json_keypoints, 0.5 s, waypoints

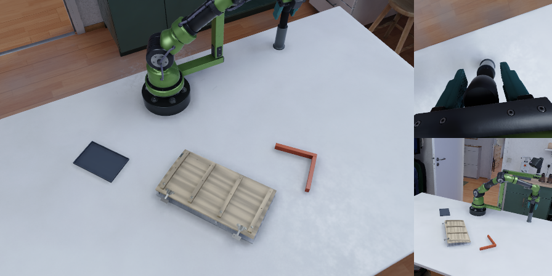R -65 513 150, -31 2 -95, 12 99 -2, 56. Camera 854 -260 967, -53 26 -81, 45 90 0
{"arm": {"points": [-28.6, 511.4, 264.7, -69.9, 475.9, 151.2, -60.6, 551.0, 149.7]}}

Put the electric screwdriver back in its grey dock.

{"arm": {"points": [-22.0, 509.8, 270.2, -66.3, 471.9, 157.4, -56.2, 554.3, 156.3]}}
